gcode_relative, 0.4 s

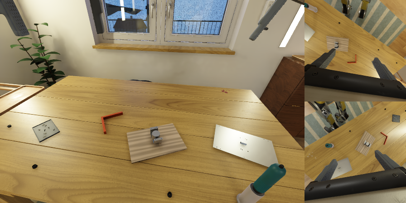R 361 -325 492, 6 39 -92, 60 72 35, 110. L 393 94 533, 0 -1 -100, -1 100 -1, 110. Base. Head -9 35. Camera 127 -14 555, 81 -13 -57, -16 -99 0

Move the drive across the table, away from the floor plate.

T1 G91 G1 X-4.6 Y-11.3 Z-16.5 A19.5 B13.5 C-19.7 S110.0
